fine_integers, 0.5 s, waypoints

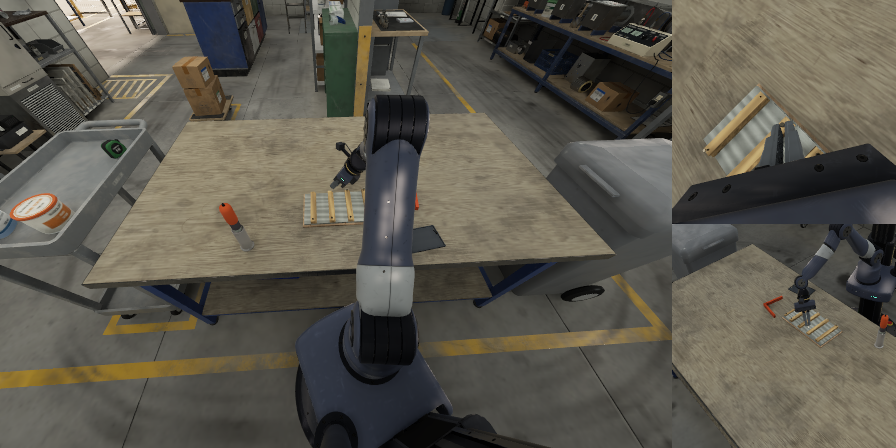R 609 -148 78, 41 37 -83, 63 -78 -3, 6. Base. Camera 9 122 688, 55 -25 -80, -42 -91 0
60937,-14849,7781,-26532,-9275,-7834,616,0,0,0

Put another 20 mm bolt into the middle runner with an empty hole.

61726,-14417,6217,-26572,-9337,-8075,0,-8,-5,1
